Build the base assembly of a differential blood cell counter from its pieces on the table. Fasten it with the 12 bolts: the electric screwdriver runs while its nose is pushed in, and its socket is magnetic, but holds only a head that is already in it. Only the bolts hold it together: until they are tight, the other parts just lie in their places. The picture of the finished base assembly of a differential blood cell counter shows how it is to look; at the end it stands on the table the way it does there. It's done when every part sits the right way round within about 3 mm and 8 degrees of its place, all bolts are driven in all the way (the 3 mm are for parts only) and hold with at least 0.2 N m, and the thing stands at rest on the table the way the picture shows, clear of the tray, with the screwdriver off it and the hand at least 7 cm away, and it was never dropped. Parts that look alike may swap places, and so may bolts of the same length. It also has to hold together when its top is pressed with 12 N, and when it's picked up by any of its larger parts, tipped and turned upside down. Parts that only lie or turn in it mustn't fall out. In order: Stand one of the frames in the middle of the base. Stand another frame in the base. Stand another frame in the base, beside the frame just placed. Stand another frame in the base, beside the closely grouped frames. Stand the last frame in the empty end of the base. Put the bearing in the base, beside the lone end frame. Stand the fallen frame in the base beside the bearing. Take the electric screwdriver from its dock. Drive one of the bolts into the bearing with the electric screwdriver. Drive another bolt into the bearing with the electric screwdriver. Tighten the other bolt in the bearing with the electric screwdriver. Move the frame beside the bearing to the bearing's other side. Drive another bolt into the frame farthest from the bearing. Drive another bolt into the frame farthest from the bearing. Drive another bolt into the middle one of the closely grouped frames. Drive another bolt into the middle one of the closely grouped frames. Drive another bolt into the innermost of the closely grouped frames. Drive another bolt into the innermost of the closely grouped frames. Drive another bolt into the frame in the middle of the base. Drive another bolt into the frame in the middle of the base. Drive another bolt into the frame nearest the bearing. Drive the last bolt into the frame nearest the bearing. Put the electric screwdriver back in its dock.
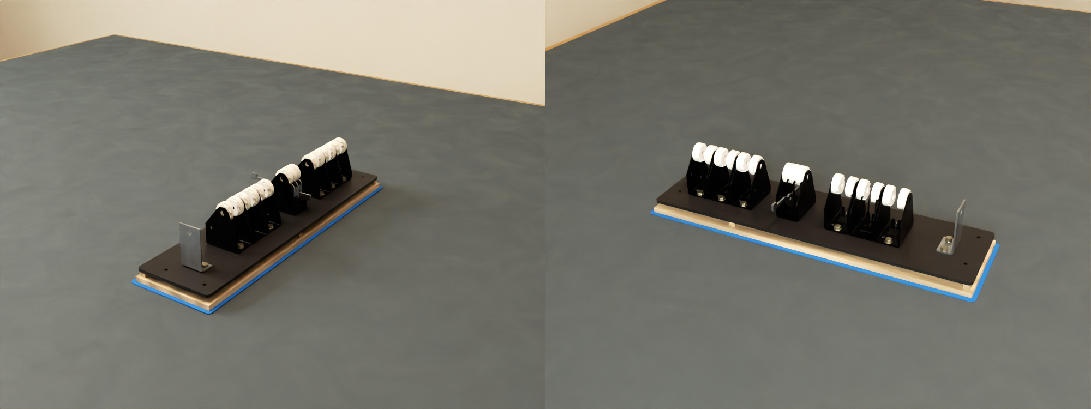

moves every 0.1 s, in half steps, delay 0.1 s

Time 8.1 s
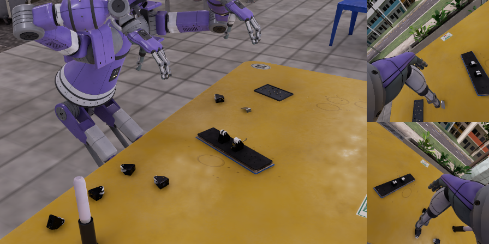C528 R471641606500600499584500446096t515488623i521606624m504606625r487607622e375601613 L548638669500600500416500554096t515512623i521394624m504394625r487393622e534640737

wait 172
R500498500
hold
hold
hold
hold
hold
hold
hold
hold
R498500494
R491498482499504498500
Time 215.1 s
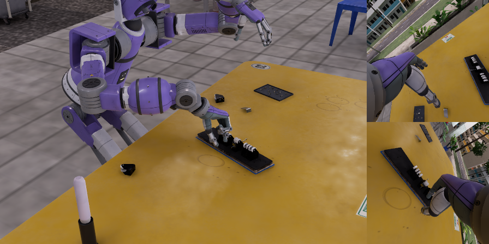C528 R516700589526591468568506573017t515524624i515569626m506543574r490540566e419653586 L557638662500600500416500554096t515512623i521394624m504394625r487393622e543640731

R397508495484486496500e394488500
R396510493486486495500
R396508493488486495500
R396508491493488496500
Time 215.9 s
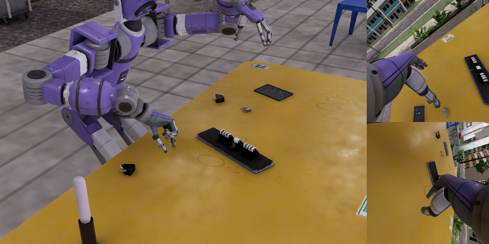C528 R477702587540583460557511581017t515524624i515569626m506543574r490540566e375646596 L557638662500600500416500554096t515512623i521394624m504394625r487393622e543640731

R394510492498492486500
R396508493498492484500
R398508493499492482500
R398508493500494479500
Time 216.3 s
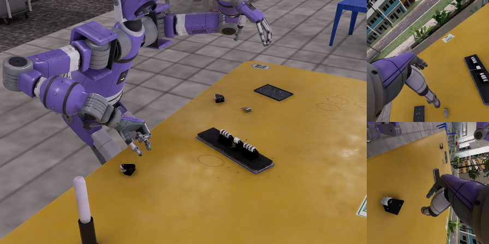C528 R455704586551577462553506584017t515524624i515569626m506543574r490540566e357641611 L557638662500600500416500554096t515512623i521394624m504394625r487393622e543640731

R407508495500494479500e441520572
R432514494498496486500
R463524496500496492500
R487520497e495518505
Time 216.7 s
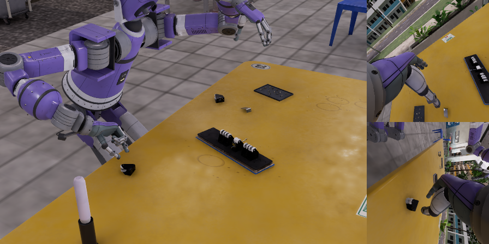C528 R441707585561571463551500586017t515524624i515569626m506543574r490540566e348644622 L557638662500600500416500554096t515512623i521394624m504394625r487393622e543640730

hold
hold
R500502500
hold
hold
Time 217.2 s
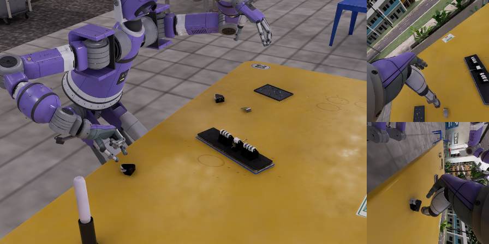C528 R440708585561571464551500586017t515524624i515569626m506543574r490540566e348646622 L557638662500600500416500554096t515512623i521394624m504394625r487393622e543640730

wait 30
R500506500
R499518502500498500500e500518500
R499530502500496500500
R502534499500496500500
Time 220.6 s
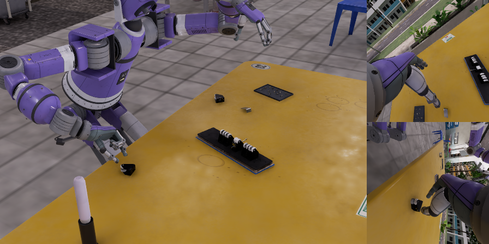C528 R440710585561571465550500587017t515524624i515569626m506543574r490540566e348648621 L557638662500600500416500554096t515512623i521394624m504394625r487393622e543640730

R505530496
R505522496
R505516496
R505512496
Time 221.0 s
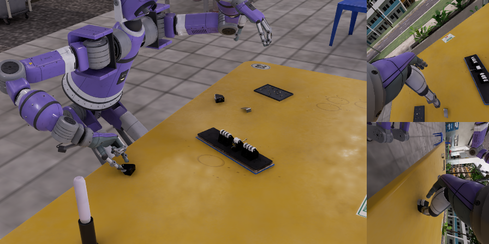C528 R441716584562571466549500587017t515524624i515569626m506543574r490540566e350650619 L557638662500600500416500554096t515512623i521394624m504394625r487393622e543640730

R506510498
hold
hold
hold
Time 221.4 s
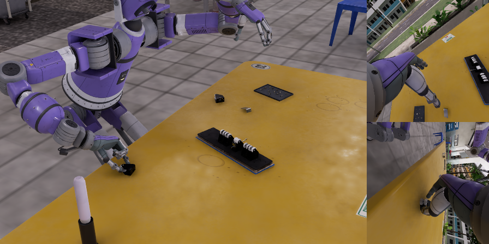C528 R442718584562571466549500587017t515524624i515569626m506543574r490540566e351650618 L557638662500600500416500554096t515512623i521394624m504394625r487393622e543640730

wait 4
Rt500505500i500494500
hold
Rt500505500i500494500
Rt500504500i501494500
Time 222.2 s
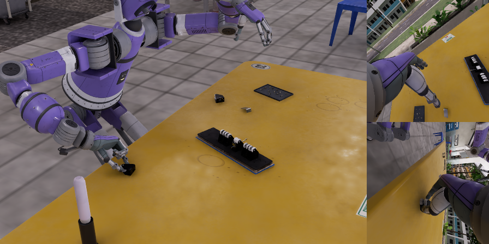C528 R442718584562571466549500587010t515529624i515564626m506543574r490540566e351650618 L557638662500600500416500554096t515512623i521394624m504394625r487393622e543640730

Rt500504500i501494500
Rt500504500i501494500
Rt500502499i500496498
Rt501506498i501492497m500500498r500500498
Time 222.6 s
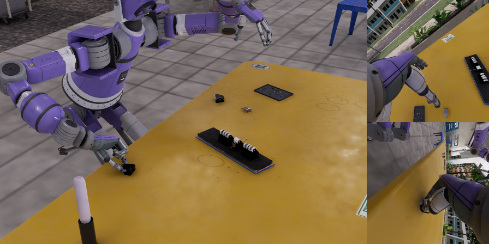C528 R442718584562571466549500587006t515530625i516560626m506543574r490540566e351650618 L557638662500600500416500554096t515512623i521394624m504394625r487393622e543640730

Rt501509497i501491496m500500497r500500497
Ri501492498m500500497
Rm500500497r500500497
Rm500500497r500500497
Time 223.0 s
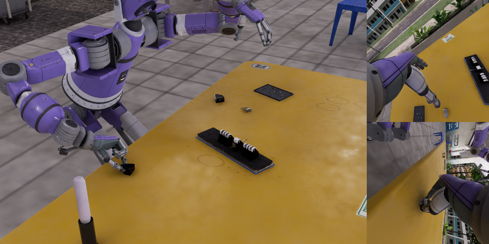C528 R442718584562571466549500587005t515531624i516559626m506543571r490540563e351650618 L557638662500600500416500554096t515512623i521394624m504394625r487393622e543640730

Rm500500497
Rm500500497r500500497
Rm500500497
Rm500500497r500501497
Rm500500497
Rr500501498
